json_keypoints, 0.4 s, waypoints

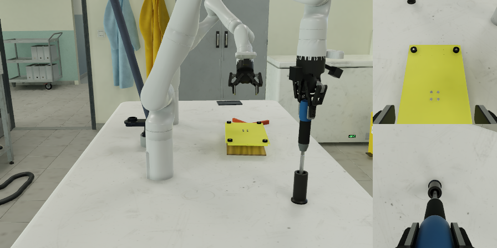R 490 -525 1043, 0 0 -100, 27 -96 0, 37. L 403 63 974, -5 -67 -74, -100 8 0, 85. Camera 166 -1569 1303, -1 96 -28, 100 1 -1
{"right": {"points": [490.1, -525.3, 1162.7, 481.9, -498.2, 1042.7, 497.3, -552.7, 1042.7]}, "left": {"points": [409.5, 143.5, 1062.9, 350.8, 67.3, 973.9, 455.7, 59.1, 974.0]}}

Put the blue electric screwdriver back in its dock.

{"right": {"points": [489.3, -524.9, 1107.7, 486.5, -515.5, 987.7, 491.9, -534.8, 987.8]}, "left": {"points": [409.7, 143.4, 1063.0, 351.0, 67.3, 974.0, 456.1, 59.1, 974.1]}}
